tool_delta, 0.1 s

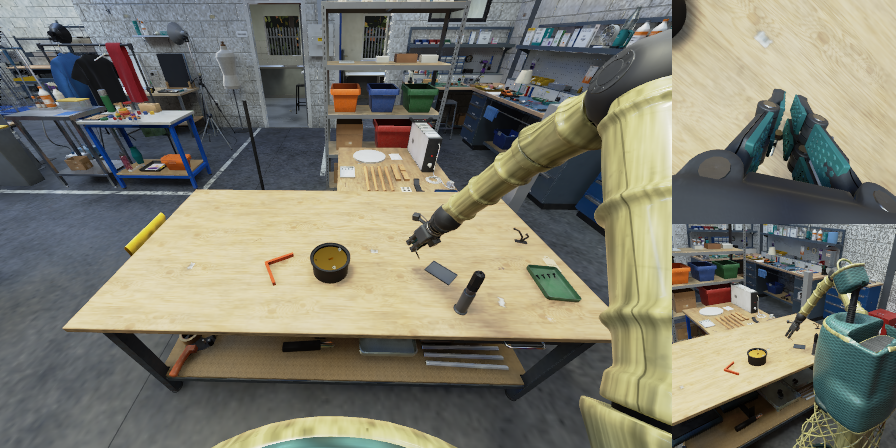R 311 651 704, -19 89 42, 91 -1 42, 10. Base. Camera 806, 0 61 79, 100 0 0

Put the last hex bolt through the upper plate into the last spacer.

R519455501497514506496 B500500500
